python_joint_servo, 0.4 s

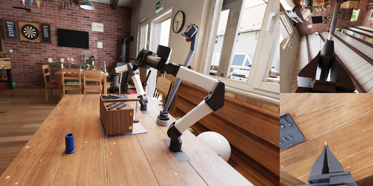R joints -54 28 80 75 83 -42, 260 -586 72, 7 13 -99, 21 97 14, 1. L joints 37 -39 113 5 59 -8, 249 55 439, 36 -92 18, 89 39 24, 34. Camera 474 923 483, -28 -93 -24, -96 27 7
right.servo_j([-0.941, 0.496, 1.398, 1.310, 1.441, -0.731])
right.gripper.move(0.001)
left.servo_j([0.643, -0.684, 1.969, 0.080, 1.027, -0.141])
left.gripper.move(0.034)

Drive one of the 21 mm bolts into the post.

right.servo_j([-0.801, 0.424, 1.439, 1.369, 1.330, -0.470])
right.gripper.move(0.000)
left.gripper.move(0.024)
